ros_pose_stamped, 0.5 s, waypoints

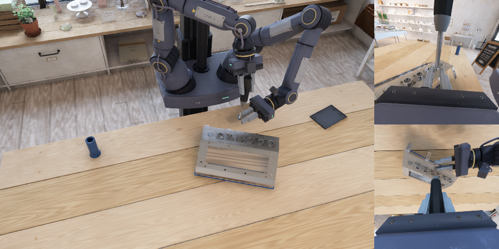R 440 21 327, 37 2 -93, -6 100 0, 28. L 429 30 158, 22 -96 -16, -97 -22 1, 16. Base. Camera 1204 -411 1092, -64 17 -75, 27 96 -1
right_pose: {position: {x: 0.4395, y: 0.0210, z: 0.3267}, orientation: {x: -0.032, y: 0.981, z: 0.005, w: 0.189}}
right_gripper: {position: 0.0279}
left_pose: {position: {x: 0.4289, y: 0.0302, z: 0.1577}, orientation: {x: 0.597, y: -0.474, z: 0.504, w: 0.405}}
left_gripper: {position: 0.0157}
base: {forward: 0.0000, left: 0.0000, turn_left: 0.000}

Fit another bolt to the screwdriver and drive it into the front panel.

right_pose: {position: {x: 0.4393, y: 0.0208, z: 0.3282}, orientation: {x: -0.032, y: 0.981, z: 0.005, w: 0.189}}
right_gripper: {position: 0.0000}
left_pose: {position: {x: 0.4279, y: 0.0385, z: 0.1579}, orientation: {x: 0.597, y: -0.474, z: 0.505, w: 0.405}}
left_gripper: {position: 0.0086}
base: {forward: 0.0000, left: 0.0001, turn_left: 0.000}
